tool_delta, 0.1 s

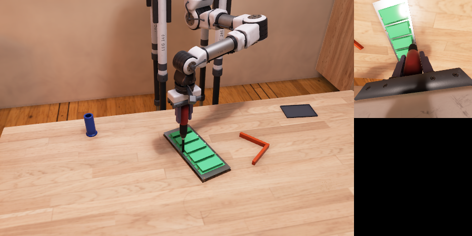R 28 709 970, -1 100 1, -87 0 -49, 35. Base. Camera 894, 0 59 81, 100 0 0

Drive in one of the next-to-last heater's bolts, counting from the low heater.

R501500498500500500465
